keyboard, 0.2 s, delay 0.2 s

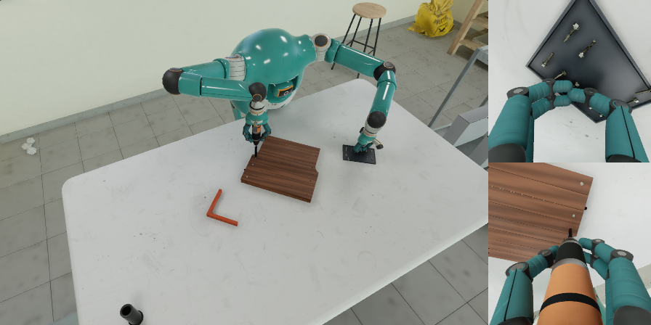R 41 901 888, 1 100 -1, -100 1 7, 26, tips 0 -22 145, 12 21 146, -12 20 146. L 543 1062 962, 4 98 18, -86 13 -50, 0, tips 0 6 128, 12 -4 129, -12 -4 129. Base. Camera 1065, -1 77 64, 100 1 0

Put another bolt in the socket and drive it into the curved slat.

R> f3 x15 L> r1 w1
